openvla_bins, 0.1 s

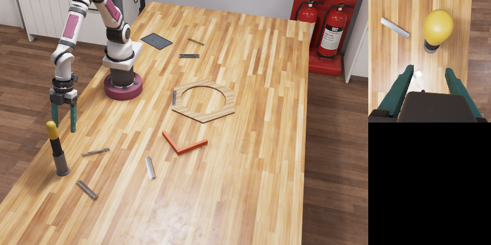R -411 14 1390, -10 90 43, -95 -21 21, 56. Camera 1107, 2 -75 -66

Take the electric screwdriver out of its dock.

124 137 121 128 128 128 179
